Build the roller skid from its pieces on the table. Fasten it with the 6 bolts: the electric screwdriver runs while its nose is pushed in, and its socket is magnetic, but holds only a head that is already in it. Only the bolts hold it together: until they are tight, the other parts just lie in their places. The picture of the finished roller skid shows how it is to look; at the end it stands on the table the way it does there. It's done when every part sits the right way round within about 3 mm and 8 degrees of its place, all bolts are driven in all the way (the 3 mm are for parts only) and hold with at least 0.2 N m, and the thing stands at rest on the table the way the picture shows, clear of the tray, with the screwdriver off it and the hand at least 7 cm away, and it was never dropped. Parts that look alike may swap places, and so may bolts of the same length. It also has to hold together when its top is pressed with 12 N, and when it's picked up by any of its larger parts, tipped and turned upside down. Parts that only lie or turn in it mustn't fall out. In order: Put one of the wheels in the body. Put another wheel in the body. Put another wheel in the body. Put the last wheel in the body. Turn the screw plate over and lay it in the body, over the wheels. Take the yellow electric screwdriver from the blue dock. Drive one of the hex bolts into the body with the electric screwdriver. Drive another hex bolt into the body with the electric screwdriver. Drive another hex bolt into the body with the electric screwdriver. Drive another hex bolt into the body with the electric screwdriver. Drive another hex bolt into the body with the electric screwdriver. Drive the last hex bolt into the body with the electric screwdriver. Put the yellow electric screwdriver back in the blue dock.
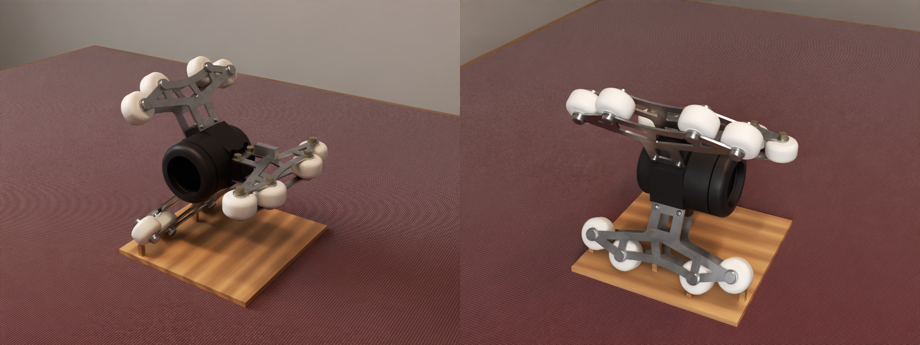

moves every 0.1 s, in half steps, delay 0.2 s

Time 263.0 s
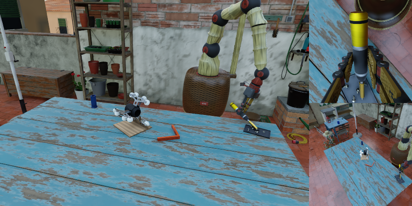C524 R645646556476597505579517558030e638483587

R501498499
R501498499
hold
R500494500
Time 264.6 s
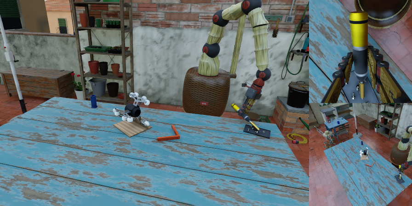C524 R646647554476597505579517558030e639484586

R501496499
R500494500
R499488501
R499480501
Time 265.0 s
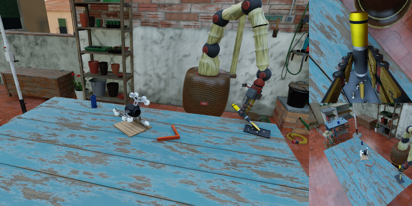C524 R647647553476597505579517558030e639484586

R497472500
R497472500
R499476501
R500484503
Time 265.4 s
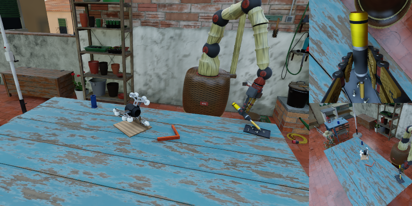C524 R647643553476597505579517558030e637481588

hold
hold
hold
hold
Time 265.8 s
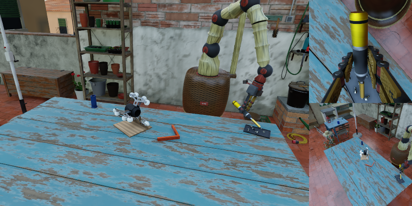C524 R647641553476597505579517558030e637481588

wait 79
R499490501
R497482500501500501500
R489468500504500502500
R469452496508498503500
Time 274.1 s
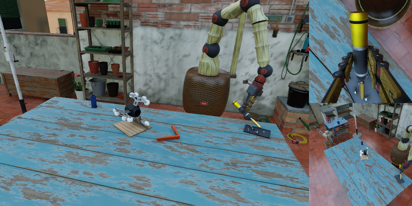C524 R647640553476597505579517558030e637480589

R445442491511496506500
R426440487512498508500
R414444484511498509500
R409448483511496509500
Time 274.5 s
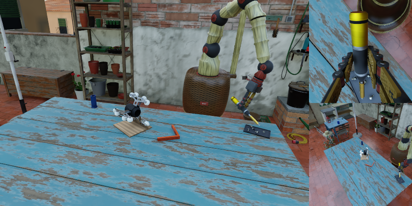C524 R638631551473596511578515561030e629474590

R407452485512496510500
R404452485512496510500
R403450483512496510500
R403452480512496510500
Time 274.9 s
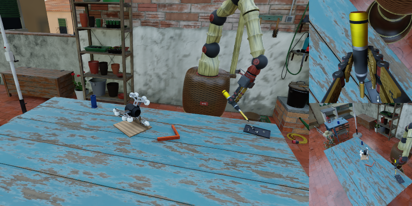C524 R619620547467592520576513564030e620471590

R402458479514496512500
R403460478514496512500
R403458478514496512500
R405458479514494512500
